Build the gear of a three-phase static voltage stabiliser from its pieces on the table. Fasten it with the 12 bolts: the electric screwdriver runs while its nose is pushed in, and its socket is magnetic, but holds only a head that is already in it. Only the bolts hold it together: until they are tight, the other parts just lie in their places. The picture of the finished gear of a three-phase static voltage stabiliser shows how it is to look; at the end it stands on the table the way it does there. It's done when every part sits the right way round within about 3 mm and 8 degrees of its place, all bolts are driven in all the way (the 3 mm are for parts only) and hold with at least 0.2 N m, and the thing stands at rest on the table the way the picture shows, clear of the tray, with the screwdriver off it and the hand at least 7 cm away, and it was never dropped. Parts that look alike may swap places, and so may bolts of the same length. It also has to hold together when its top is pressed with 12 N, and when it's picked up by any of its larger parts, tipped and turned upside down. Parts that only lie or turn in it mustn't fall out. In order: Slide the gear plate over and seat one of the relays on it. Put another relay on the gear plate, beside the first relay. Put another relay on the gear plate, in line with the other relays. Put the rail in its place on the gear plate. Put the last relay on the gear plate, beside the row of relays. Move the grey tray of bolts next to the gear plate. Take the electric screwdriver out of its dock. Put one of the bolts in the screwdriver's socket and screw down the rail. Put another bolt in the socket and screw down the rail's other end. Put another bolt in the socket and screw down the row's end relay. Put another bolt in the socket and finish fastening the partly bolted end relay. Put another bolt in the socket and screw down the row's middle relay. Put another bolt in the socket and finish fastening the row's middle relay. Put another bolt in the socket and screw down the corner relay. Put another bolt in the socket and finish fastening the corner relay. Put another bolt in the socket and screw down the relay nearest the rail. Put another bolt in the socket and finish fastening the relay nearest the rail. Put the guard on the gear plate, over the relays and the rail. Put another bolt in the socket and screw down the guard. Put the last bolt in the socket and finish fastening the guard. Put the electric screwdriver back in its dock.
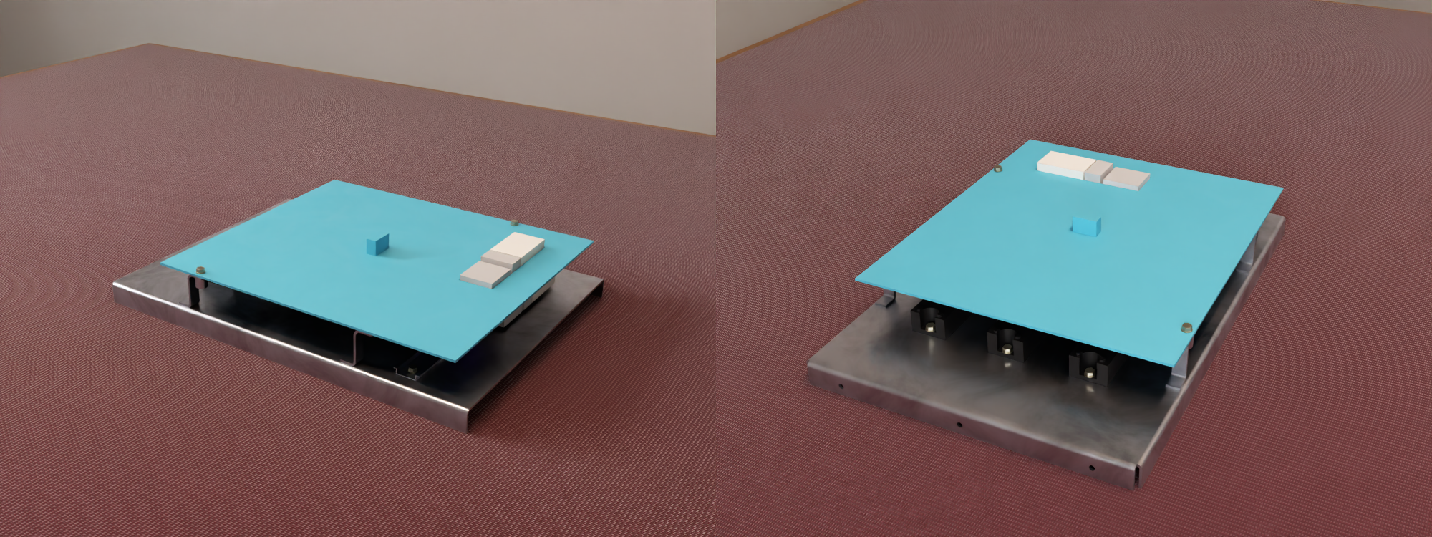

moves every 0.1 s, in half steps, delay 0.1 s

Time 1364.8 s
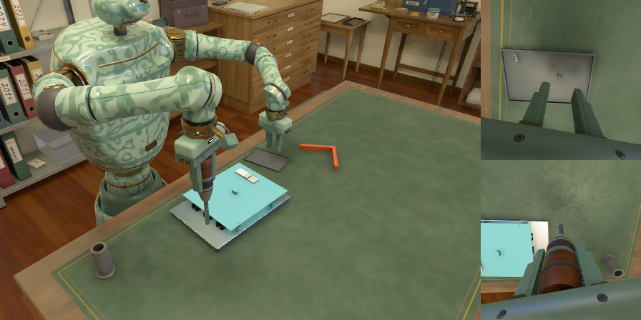C534 R483623406500600500448500414038e412582416 L532678527500600500574500433030e517613597

L496454502500504500500
L498452504500516500490
L500466506500536500500
L500482506500552500492
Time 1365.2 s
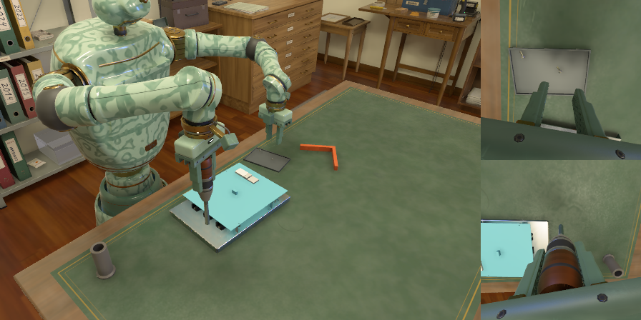C534 R483623406500600500448500414038e412582416 L532669527500600500567500426023e517608598

L500494504500562500500
L498500504500568500495
L498504506500570500500
L498506506500570500500
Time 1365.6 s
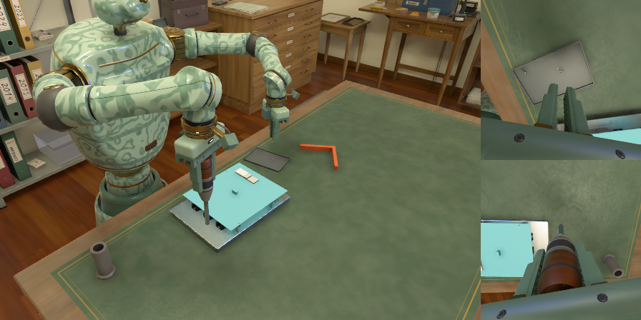C534 R483623406500600500448500414038e412582416 L532668528500600500524500403010e517606599

L498508506500570500500
L498510506500572500500
L498512504500570500500
L498514504500570500503
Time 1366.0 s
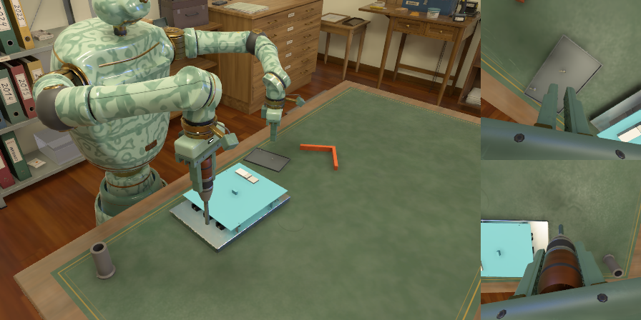C534 R483623406500600500448500414038e412582416 L531671529500600500470500405010e517605599

L498516504498570500500
L498518506500570500496
L500520506500570500500
L500522504500568500500
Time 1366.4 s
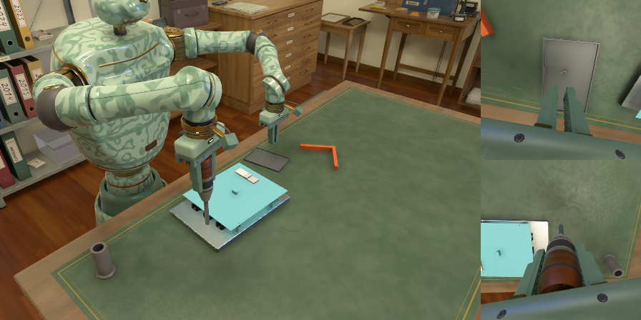C534 R483623406500600499448500414038e412582416 L531675530500600500425500434009e517605600

L500524504500566500500
L500530504500558500500
L502538502498540500500
L500540502500522500500
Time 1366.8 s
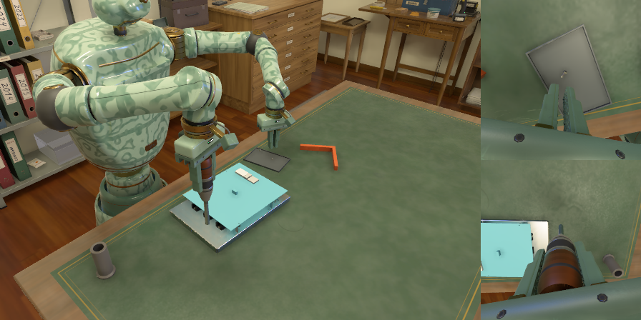C534 R483623406500600499448500414038e412582416 L531681531500600500403500475009e517607599

L498530502500508500500
L498516502
L498506500
L498500500
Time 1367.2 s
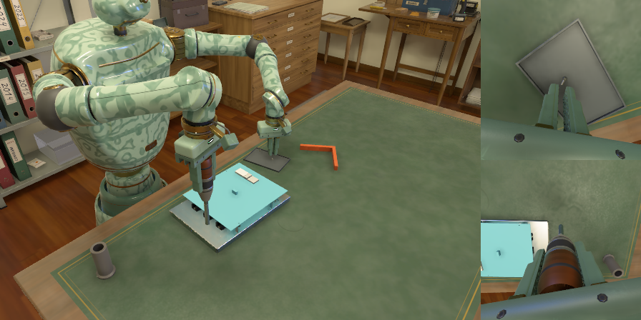C534 R483623406500600500448500414038e412582416 L531687531499600500402499481009e517609598

hold
hold
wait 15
L498500502
L498506502
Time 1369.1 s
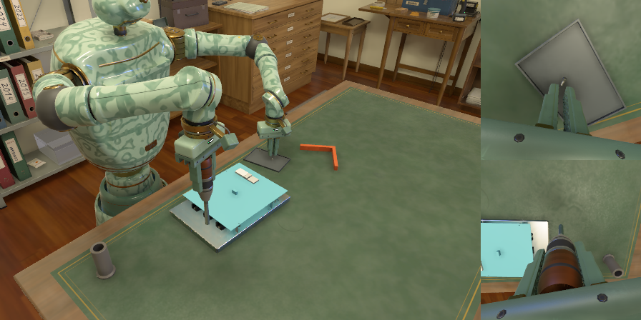C534 R483623406500600500448500414038e412582416 L531688531500600500402500481009e517609598

L498508500
L498508500
L498508502
L498508502
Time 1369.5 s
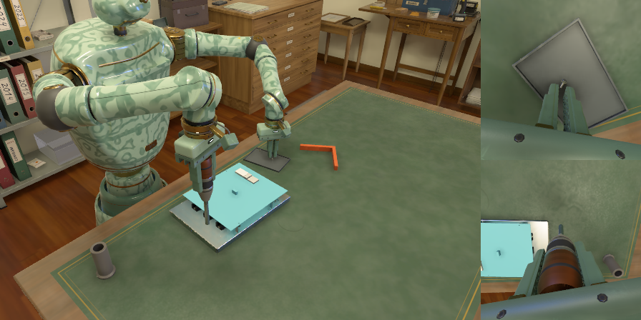C534 R483623405500600500448500414038e412582416 L531690531499600500402499481009e517610598

L498506500
L498506500
L498506500
L500504500
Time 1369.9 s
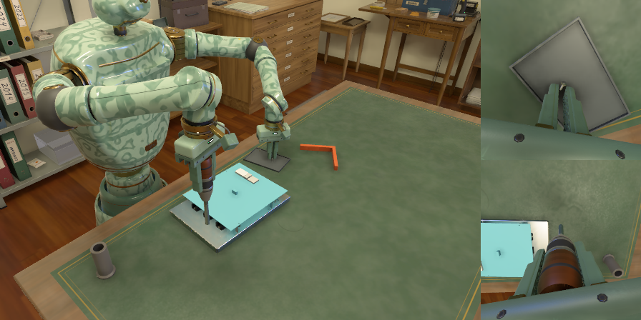C534 R483623406500600500448500414038e412582416 L531691531499600500402499481009e517611597

L500502500
L500500500500502500492
hold
hold
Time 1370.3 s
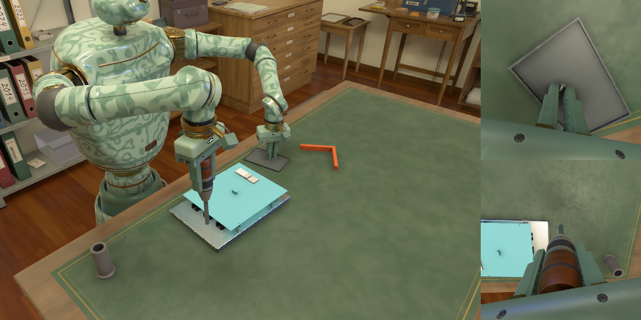C534 R483623406500600500448500414038e412582416 L531692531499600500402499482002e517611597

hold
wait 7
R500496506 L500496502
R501496516 L498488502
R503496534 L498474502
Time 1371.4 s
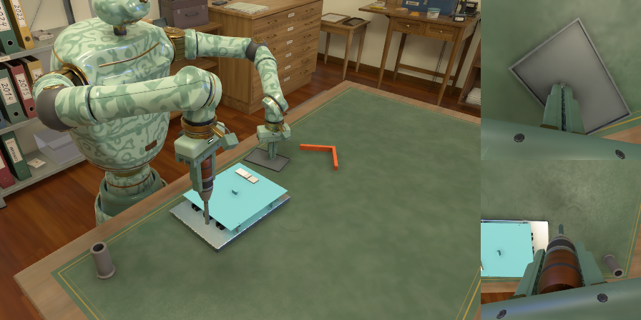C534 R483623406500600499448500414038e412582416 L531691531499600500402499482002e517611597

R505496561 L498458502498502502500
R509496583 L492450497492506505500
R515498593 L481454488477514512500
R516502596 L468460479462524519500
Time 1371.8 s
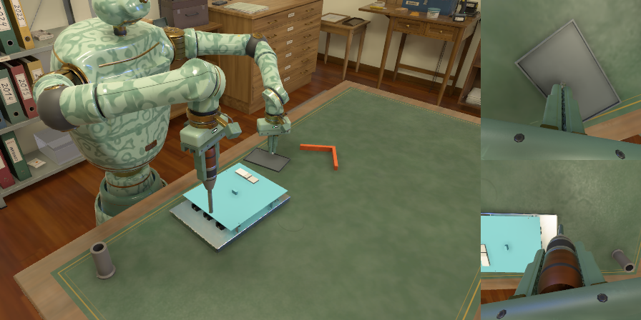C534 R485623421500600499448499414038e414582417 L529682530496600495401496486002e517607602

R518502598 L458468477452530522500
R516500598 L452472476446532524500
R514498597 L452474476442530523500
R514496597 L452476476440530521500
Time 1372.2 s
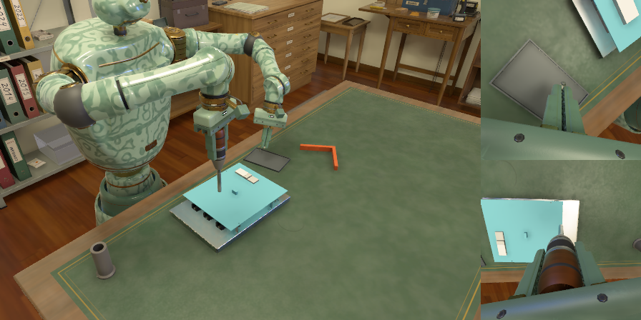C534 R489624442500600499448500414038e422582422 L520675525475590463403479513002e513613614

R512496599 L454474476438528517500
R510496599500498498500 L456474478439524515500
R510496595 L455478480435522513500
R511496593 L457480483433518511500
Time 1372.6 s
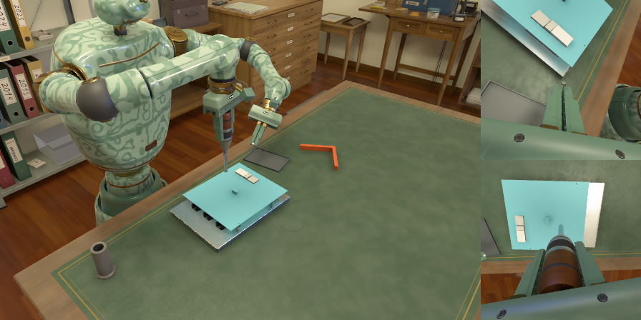C534 R492624464501600499449500414038e431582430 L510670520455561435412480542002e507622622

R513498593 L461482485437514509500
R514498595e546508556 L467486487445512508500
R515498593 L477490490459508505500
R515498593 L482494495474504504500
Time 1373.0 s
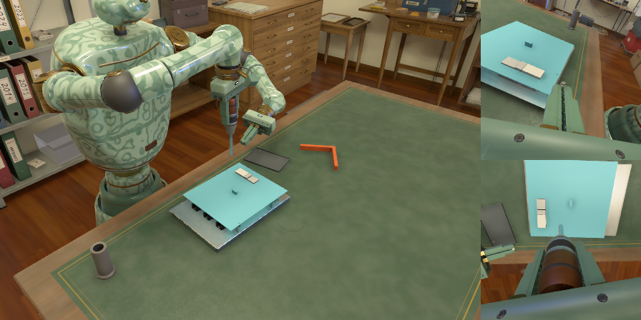C534 R496624485501600499449500414038e441583442 L503666517444526421418496557002e503632623

R515500593
R513500593
R511500591
R510500581
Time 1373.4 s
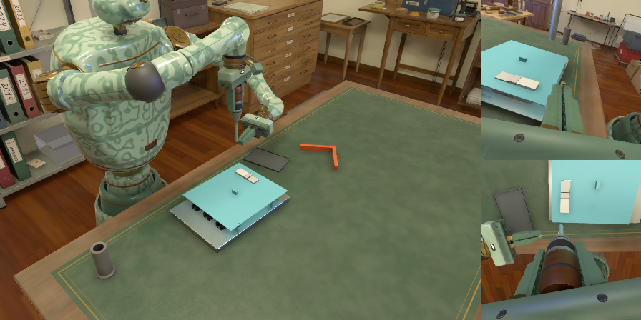C534 R499625506501600499449500414038e449583458 L501666516443519420418500558002e502634623

R507498557
R506496531
R503496510
hold
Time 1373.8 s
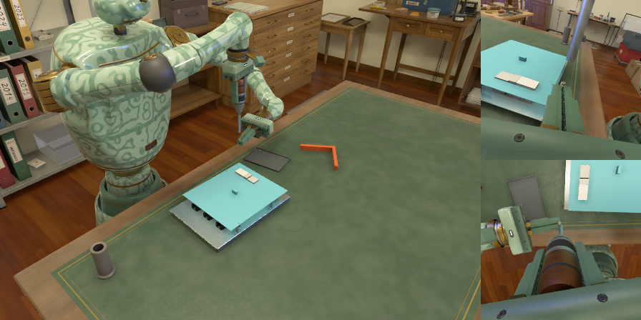C534 R501625517501600499449500414038e451583466 L501666516443519420418500558002e502634623

hold
hold
hold
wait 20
L498494500494500504500
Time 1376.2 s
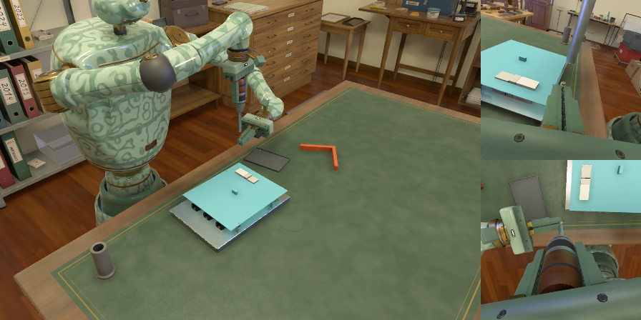C534 R501625517501600499449500414038e451583466 L501666516443519420418500558002e502634623

L500482500485500509500
L500476500477500514500
L498474500474500518500
L496474500479500516500
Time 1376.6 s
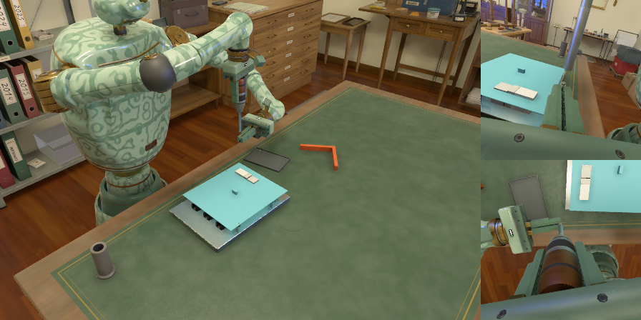C534 R501625517501600499449500414038e451583466 L501661516442502418418500558002e500638622

L496480500485500509500
L496486498492500505500
L498490498
L498494498
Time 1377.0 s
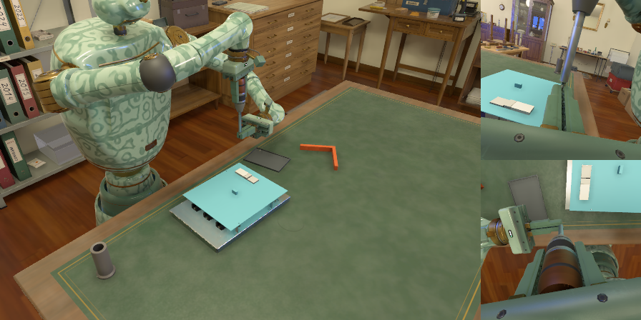C534 R501625517501600499449500414038e451583466 L501658516442493419418500558002e499640621

L498496498
L498496498500500498500
L496498498502500498500
R498498502 L498498500508500495500e510482505
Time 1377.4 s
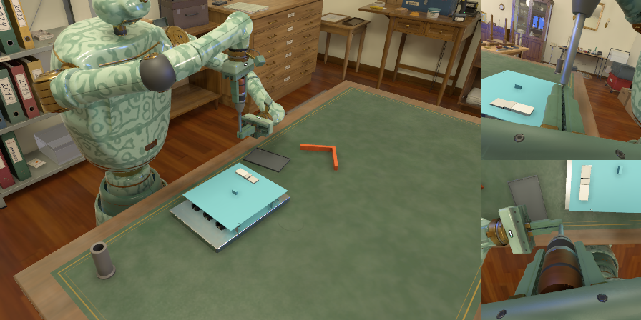C534 R501625517501600499449500414038e451583466 L501658516442494419418500558002e500640621

L500498504517500487500
L500498506524500482500
L502496506526500482500
R500498500500516500500 L504496504519500487500
